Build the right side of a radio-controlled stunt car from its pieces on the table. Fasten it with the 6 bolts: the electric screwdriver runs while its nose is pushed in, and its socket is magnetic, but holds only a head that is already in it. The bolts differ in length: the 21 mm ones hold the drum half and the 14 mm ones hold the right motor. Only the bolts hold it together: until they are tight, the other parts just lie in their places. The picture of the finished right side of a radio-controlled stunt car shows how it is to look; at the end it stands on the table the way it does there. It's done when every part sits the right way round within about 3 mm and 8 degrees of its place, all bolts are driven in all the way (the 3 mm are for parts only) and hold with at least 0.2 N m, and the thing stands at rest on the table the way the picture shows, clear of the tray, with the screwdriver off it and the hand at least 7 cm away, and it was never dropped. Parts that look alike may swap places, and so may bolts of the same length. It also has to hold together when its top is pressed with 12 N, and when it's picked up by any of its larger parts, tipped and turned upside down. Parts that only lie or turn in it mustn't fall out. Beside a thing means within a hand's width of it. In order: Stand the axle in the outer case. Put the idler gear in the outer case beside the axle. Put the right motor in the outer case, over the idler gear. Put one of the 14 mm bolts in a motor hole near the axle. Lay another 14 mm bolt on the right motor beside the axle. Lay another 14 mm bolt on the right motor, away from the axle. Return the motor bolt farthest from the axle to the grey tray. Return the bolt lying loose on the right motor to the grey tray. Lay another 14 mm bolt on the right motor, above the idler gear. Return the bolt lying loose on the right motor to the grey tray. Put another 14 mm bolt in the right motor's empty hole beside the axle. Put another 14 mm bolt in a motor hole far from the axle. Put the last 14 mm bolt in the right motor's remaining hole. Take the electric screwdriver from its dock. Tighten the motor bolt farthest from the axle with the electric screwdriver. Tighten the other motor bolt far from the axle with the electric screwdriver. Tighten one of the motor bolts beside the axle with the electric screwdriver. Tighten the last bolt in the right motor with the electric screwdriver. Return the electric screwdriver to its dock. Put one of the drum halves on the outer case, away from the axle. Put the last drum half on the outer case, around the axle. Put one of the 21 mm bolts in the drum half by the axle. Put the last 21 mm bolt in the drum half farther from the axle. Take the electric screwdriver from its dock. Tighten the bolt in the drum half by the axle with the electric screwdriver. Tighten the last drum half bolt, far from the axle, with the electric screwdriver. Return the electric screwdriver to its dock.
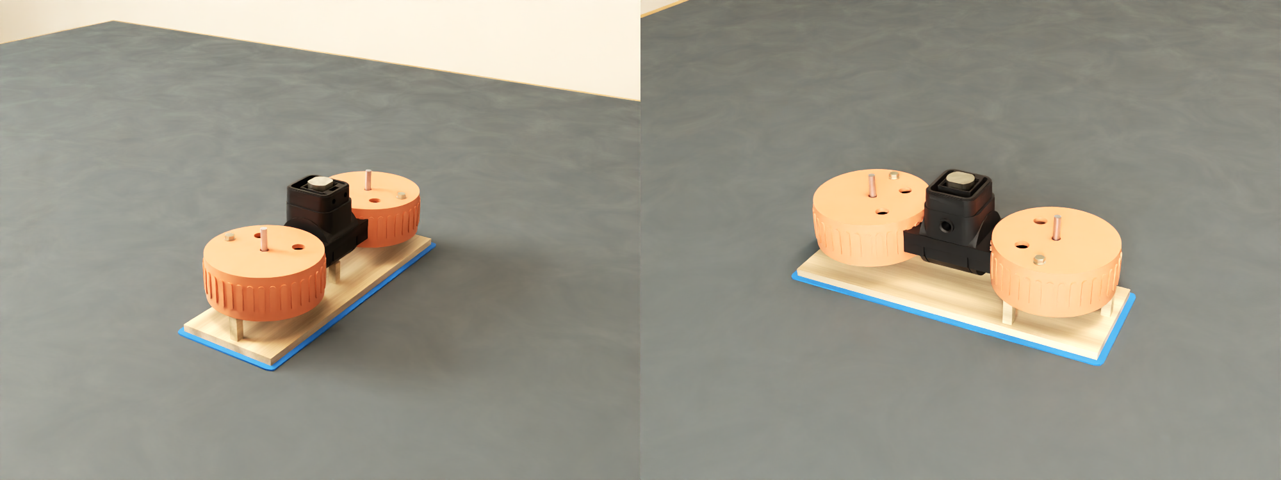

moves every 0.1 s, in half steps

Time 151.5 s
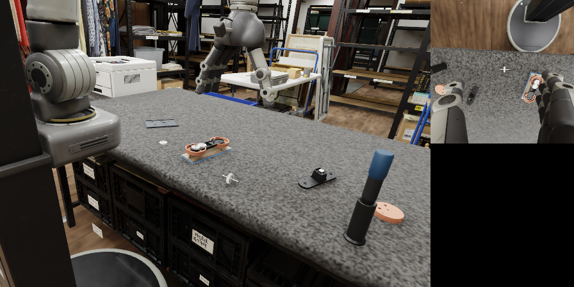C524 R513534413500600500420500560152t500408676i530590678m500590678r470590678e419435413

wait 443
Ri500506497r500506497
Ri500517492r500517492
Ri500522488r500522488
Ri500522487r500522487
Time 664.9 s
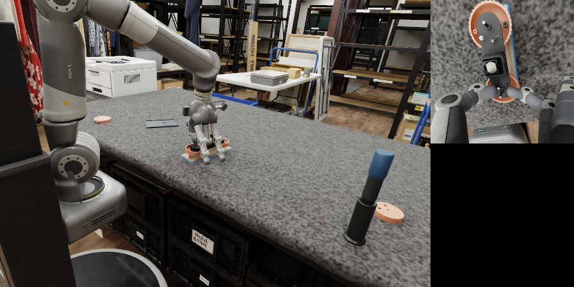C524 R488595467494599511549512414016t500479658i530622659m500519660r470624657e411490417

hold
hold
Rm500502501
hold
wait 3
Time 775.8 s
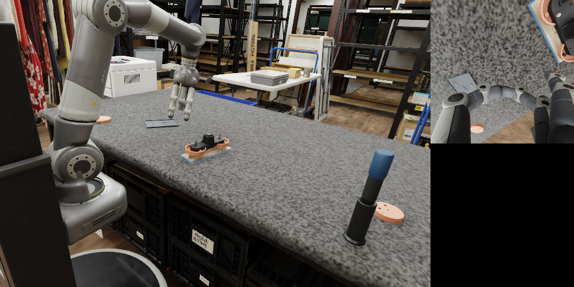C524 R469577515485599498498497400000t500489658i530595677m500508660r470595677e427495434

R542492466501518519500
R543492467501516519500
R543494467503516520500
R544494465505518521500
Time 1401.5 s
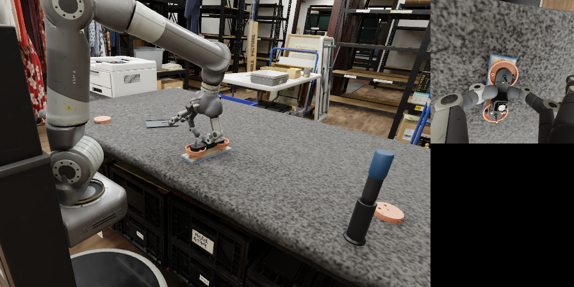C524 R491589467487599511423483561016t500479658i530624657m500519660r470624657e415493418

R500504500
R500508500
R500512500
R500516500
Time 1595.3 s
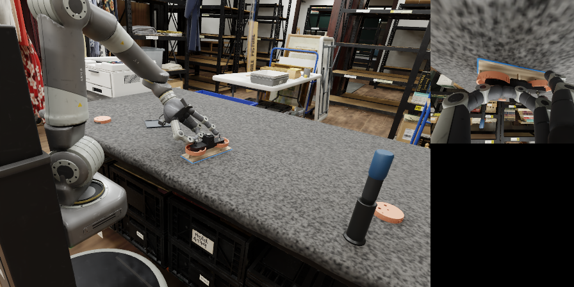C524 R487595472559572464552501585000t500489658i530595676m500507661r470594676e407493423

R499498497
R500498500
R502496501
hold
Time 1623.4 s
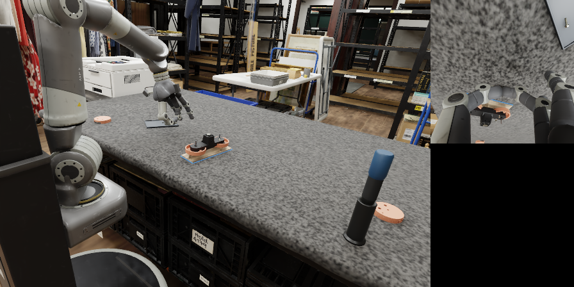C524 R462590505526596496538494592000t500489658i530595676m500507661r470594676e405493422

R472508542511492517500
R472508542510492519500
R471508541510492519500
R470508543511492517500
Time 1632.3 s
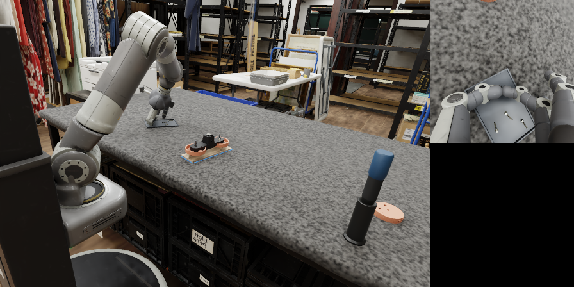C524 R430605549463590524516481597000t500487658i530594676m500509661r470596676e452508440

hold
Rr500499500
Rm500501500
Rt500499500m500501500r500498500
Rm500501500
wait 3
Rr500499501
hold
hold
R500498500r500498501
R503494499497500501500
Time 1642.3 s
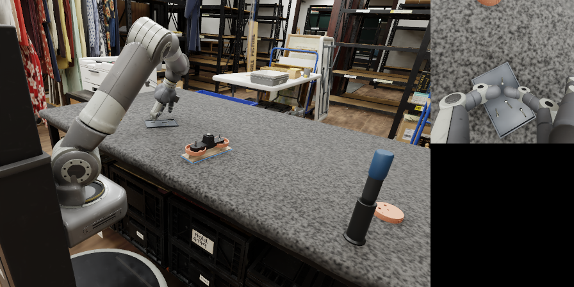C524 R434600548461592511515495599005t500485658i530624657m500513660r470625657e453511446

R486514501
R484516505500498500500
R484516505
R489514503
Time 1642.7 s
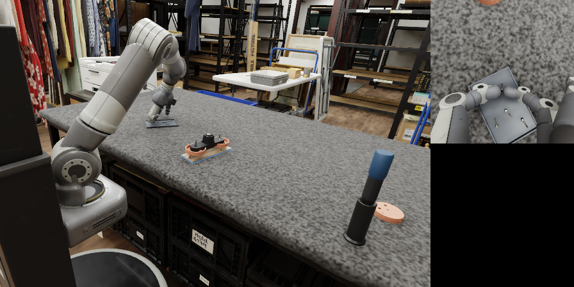C524 R431604548461592510514495599005t500485658i530624657m500513660r470625657e454512447

R495510502
R497508501500498500500
hold
R500502500
R502500501
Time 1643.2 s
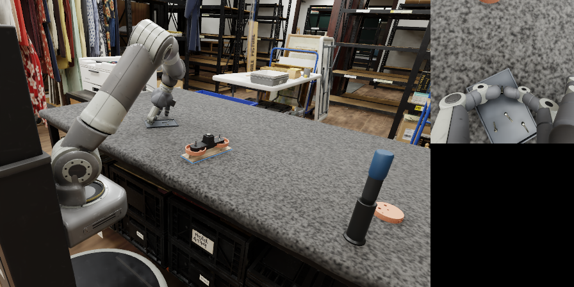C524 R430605549461592510513495599005t500485658i530624657m500513660r470625657e454512448

hold
hold
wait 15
R498500499
hold
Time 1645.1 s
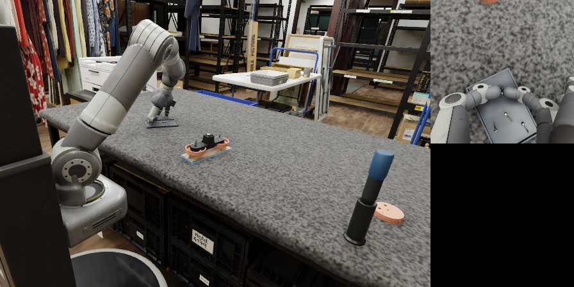C524 R430605549461592510513495599005t500485658i530624657m500513660r470625657e454512448

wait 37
R500498500500498500500
hold
R500500500
hold
hold
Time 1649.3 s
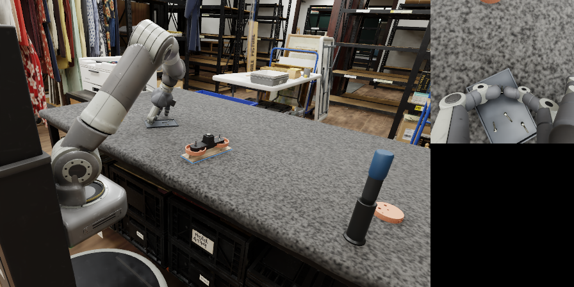C524 R430605549461592509513495599005t500485658i530624657m500513660r470625657e454512448

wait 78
R500500500500502500500
hold
hold
hold
hold
hold
hold
hold
hold
hold
hold
hold
hold
hold
hold
hold
hold
hold
hold
hold
hold
hold
hold
hold
hold
hold
hold
hold
hold
hold
hold
hold
hold
hold
hold
hold
hold
hold
hold
hold
hold
hold
R500500500500502500500
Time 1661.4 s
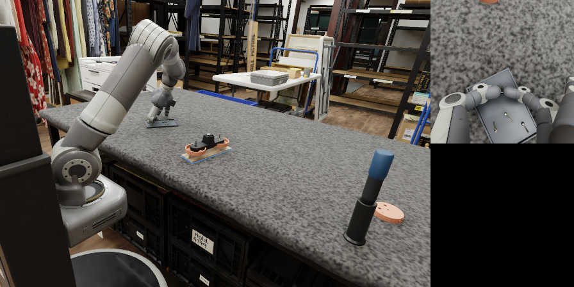C524 R430605549461592510513495599005t500485658i530624657m500513660r470625657e454512448

hold
hold
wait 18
R501500498500498500500
hold
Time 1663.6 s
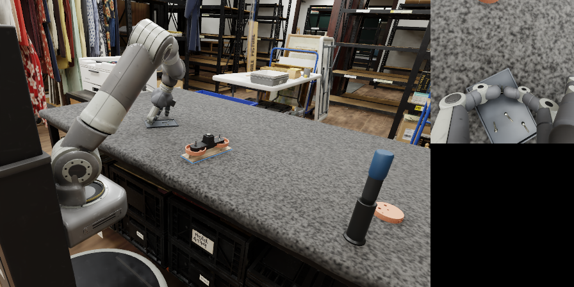C524 R430605549461592510514495599005t500485658i530624657m500513660r470625657e454512448

hold
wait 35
R499498502
R499498502500498500500
hold
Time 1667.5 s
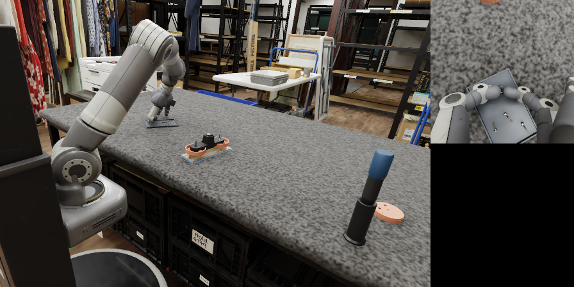C524 R430605549461592509513495599005t500485658i530624657m500513660r470625657e454512448

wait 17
R501500498
hold
hold
hold
hold
hold
hold
R502500501
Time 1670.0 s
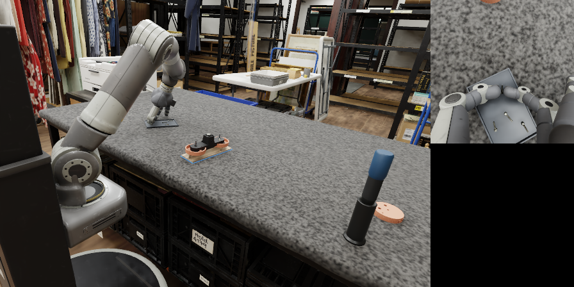C524 R430605549461592509513495599005t500485658i530624657m500513660r470625657e454512448

hold
R500500500
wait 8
R500500500500502500500
Re506502497
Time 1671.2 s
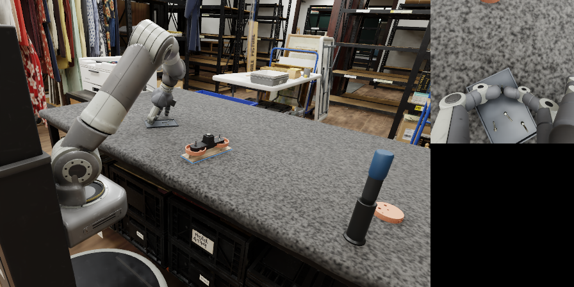C524 R430605549461592509513495599005t500485658i530624657m500513660r470625657e454512448

hold
hold
hold
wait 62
R497500501
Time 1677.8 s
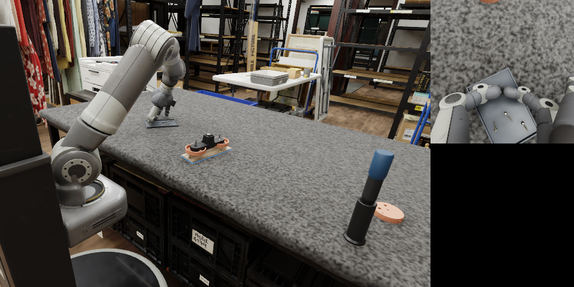C524 R430605549461592510513495599005t500485658i530624657m500513660r470625657e455513448

hold
hold
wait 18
R502502501
hold
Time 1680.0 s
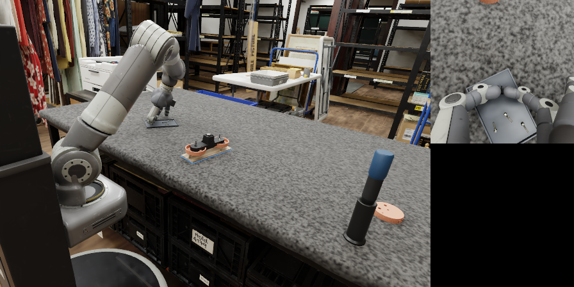C524 R430605549461592510513495599005t500485658i530624657m500513660r470625657e455513448

R500500500
hold
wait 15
R500498500500498500500
hold
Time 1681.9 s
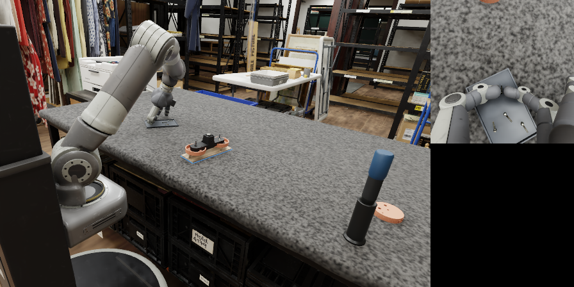C524 R430605549461592509513495599005t500485658i530624657m500513660r470625657e455513448

hold
hold
hold
hold
hold
hold
hold
hold
hold
hold
hold
hold
hold
hold
hold
hold
hold
hold
R501500498
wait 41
Rt500502500m500498500
Rt500505500m500495500
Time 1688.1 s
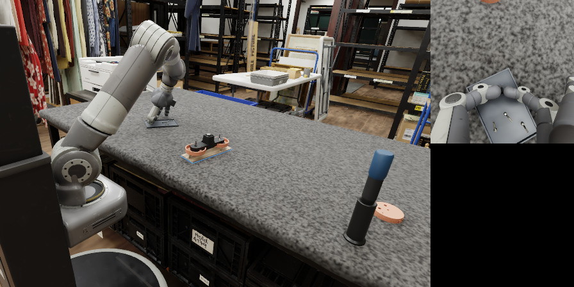C524 R430605549461592509513495599003t500486658i530624657m500512660r470625657e455513448

hold
Rt500505500m500495500
Rt500501499i500499501m500497499r500499501
Rt500503498i500494505m500494497r500493506
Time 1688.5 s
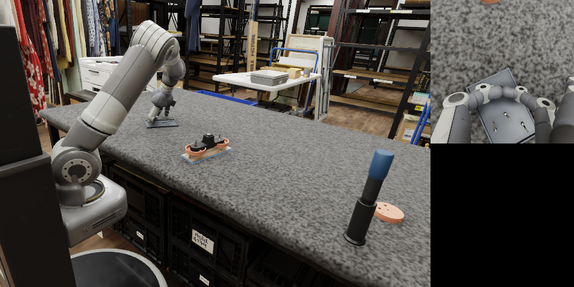C524 R430605549461592509513495599000t500489658i530624658m500508660r470624657e455513448

Rt500504497i500493506m500493496
Ri500492506r500492506
Ri500492506r500492506
Ri500492506r500492506
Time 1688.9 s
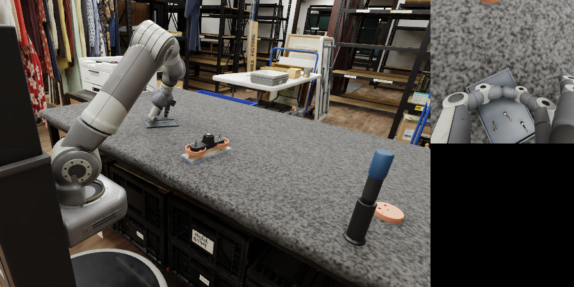C524 R430605549461592510513495599000t500489658i530614665m500508660r470618663e455513448

R500502500500502500500t500505497i500492505m500491495r500492506
R501500498t500508495i500492505m500486492
R502494496t500509494i500492505m500485490r500492506
R509488496i500492505r500492505
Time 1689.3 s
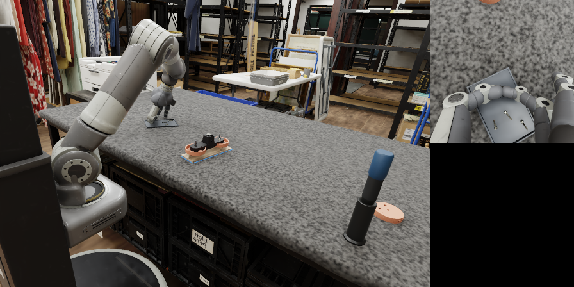C524 R431604549461592510513494599000t500489658i530604672m500508660r470613667e454512447

R515482497i500492504r500492505
R518480496r500492505
R515480497i500496502r500492505
R511484497i500496501r500492505
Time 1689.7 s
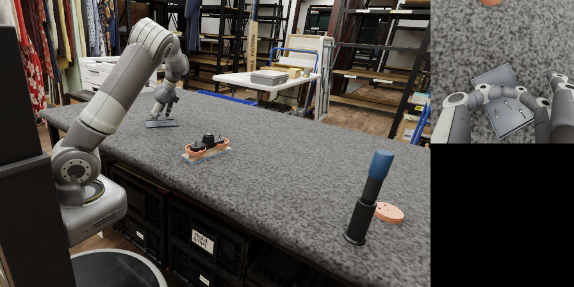C524 R434600548461592510514495599000t500489658i530597675m500508660r470602673e454511446

R507490499i500497501r500494503
R504496500
hold
Rr500498501
Rr500497501
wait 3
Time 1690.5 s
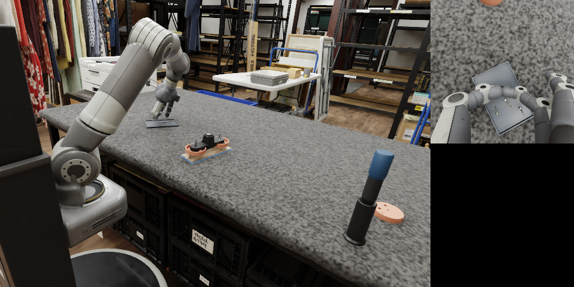C524 R435599548461592510513495599000t500489658i530595676m500508660r470595676e454511446

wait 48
R500496500
R501494498501500498500
R506492494500500496500
R508488490498500492500
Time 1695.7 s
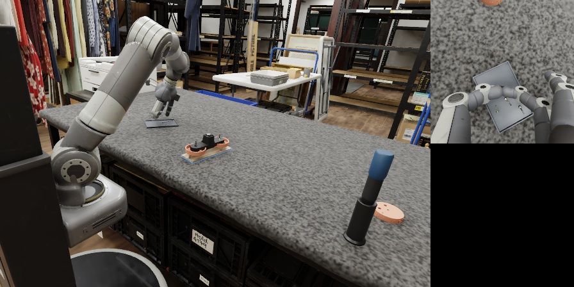C524 R436598547463592510513494599000t500489658i530595676m500508660r470595676e453510445

R509488487497498489500
R512488482498498487500
R517490477497498485500
R518490476496498482500
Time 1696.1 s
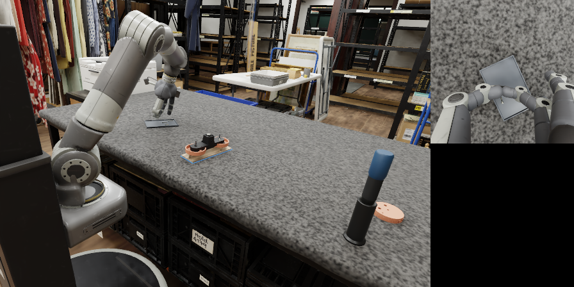C524 R439595543472596508512495599000t500489658i530595676m500508660r470595676e448507442

R518492476495498479500
R519492474495498479500
R519492474497496480500
R518492476497496480500
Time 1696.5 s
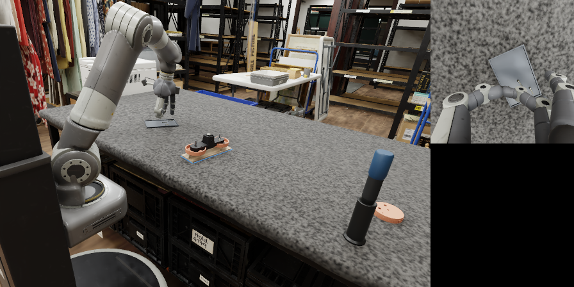C524 R443594538486599505509496600000t500489658i530595676m500508660r470595676e441502439

R518492476497498480500
R519494474497498480500
R521492475498498478500
R519492474496498477500
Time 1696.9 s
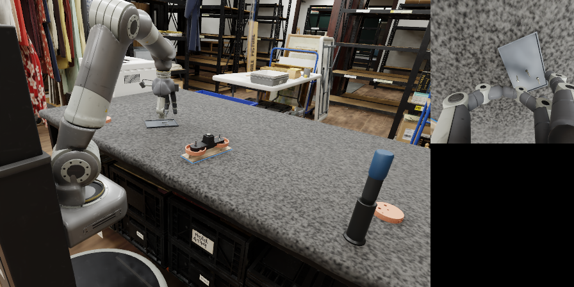C524 R448592532502600504507496600000t500489658i530595676m500508660r470595676e433499435

R519492474495496479500
R519492474497496480500
R519492474497498480500
R519492474497498480500
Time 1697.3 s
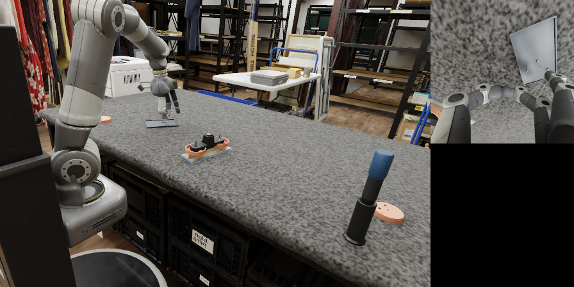C524 R453590526517599502504497600000t500489658i530595676m500508660r470595676e425496431

R518494476497498480500
R518494476498498478500
R519494474500496479500
R517494473499496481500
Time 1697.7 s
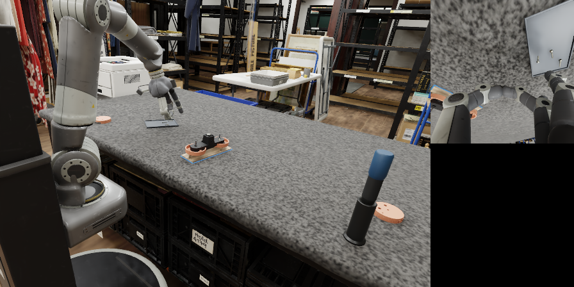C524 R457589521532595502502498600000t500489658i530595676m500508660r470595676e417494427

R519494474497498480500
R521494475498498478500
R520494472500496479500
R518494471500496479500
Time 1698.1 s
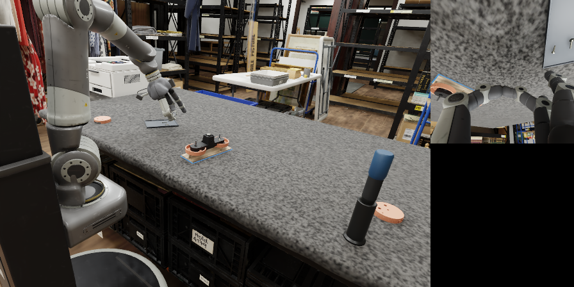C524 R462588515546589502499498600000t500489658i530595676m500508660r470595676e408493423

R520496472498498478500
R520496472497498480500
R518494476499498481500
R516494479501498482500
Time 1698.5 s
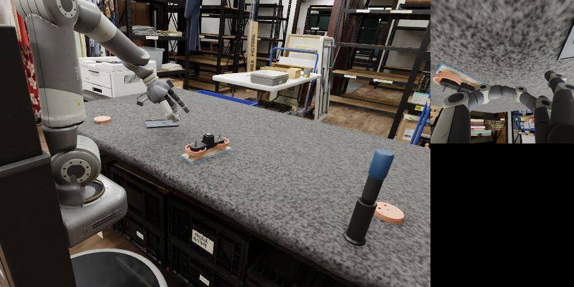C524 R466586509559581502497500600000t500489658i530595676m500508660r470595676e401493420

R514496483500496484500
R511498483500498488500e472502494
R508498489499500493500
R506498494500500496500
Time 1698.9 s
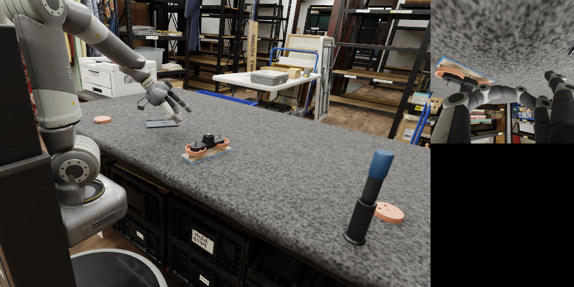C524 R469586505566575503496500600000t500489658i530595676m500508660r470595676e395494418

hold
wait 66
Rt500510494
hold
hold
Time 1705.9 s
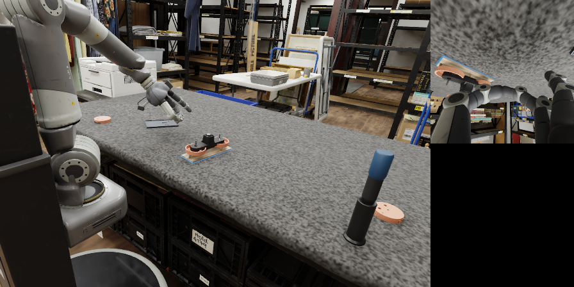C524 R469585505566575503495500600000t500489658i530595676m500508660r470595676e395494418

R503500495500502500500
R506500489500504500500
R512498479500512500500
R517498466500520500500
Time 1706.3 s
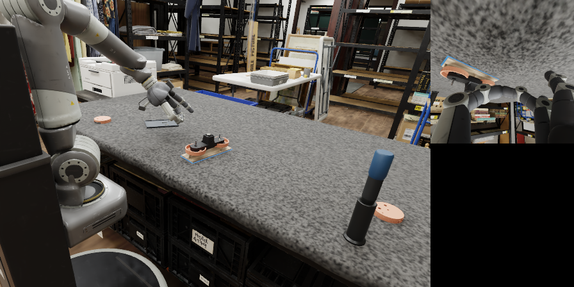C524 R471585502566575499502500600000t500490658i530595676m500508660r470595676e395494418

R525498450500526500500
R533498436500534500500
R538498427499540502500
R542500423499542502500
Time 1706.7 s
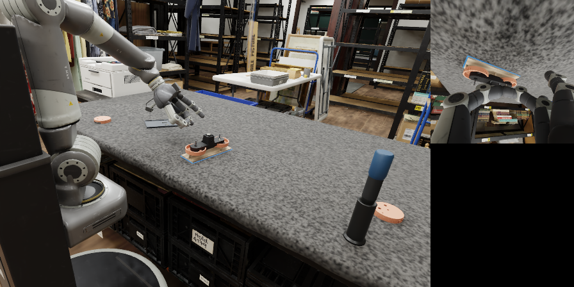C524 R479585487563575482528500596000t500490658i530595676m500508660r470595676e395494418

R539504428498540499500
R534510439498536499500
R527516455499526502500
R517524468499518502500
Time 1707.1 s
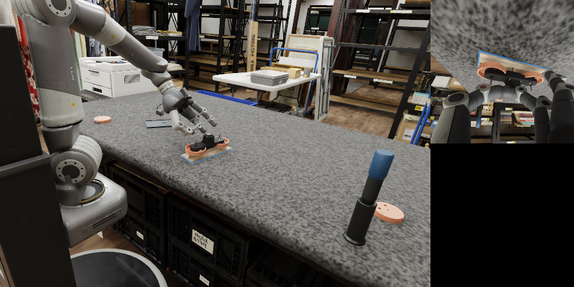C524 R485588474556576467550500587000t500490658i530595676m500508660r470595676e400493420

R511526481498512499500
R504526489
R500520496
R498514499500500500500
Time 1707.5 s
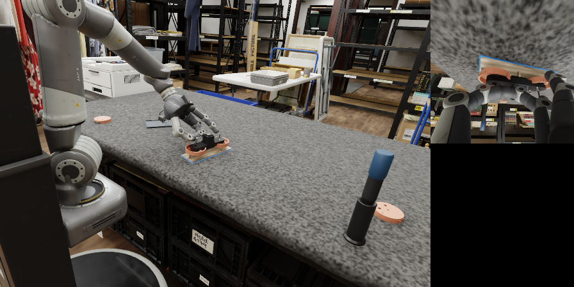C524 R486593472556575465553500585000t500490658i530595676m500508660r470595676e405493421

hold
R500502500
hold
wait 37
Rm500485491
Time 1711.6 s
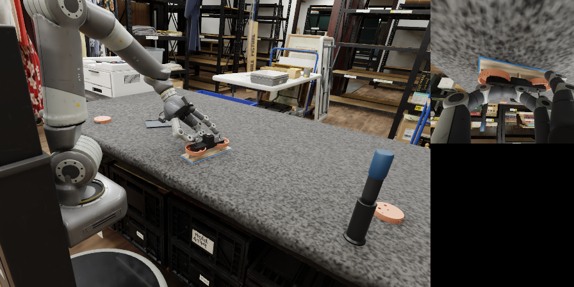C524 R486593472556575465553500585000t500490658i530595676m500508660r470595676e406493421

hold
hold
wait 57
R500502500
hold
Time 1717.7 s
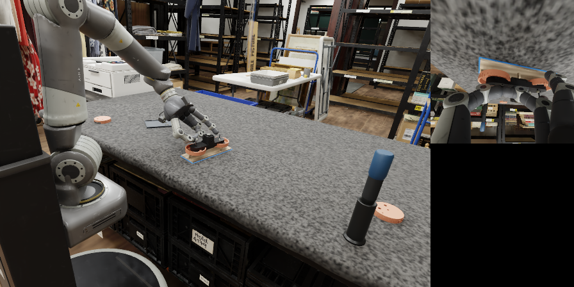C524 R486594472555575465553500585000t500490658i530595676m500508660r470595676e406493421

R501504498
R503504499
R503504499
hold
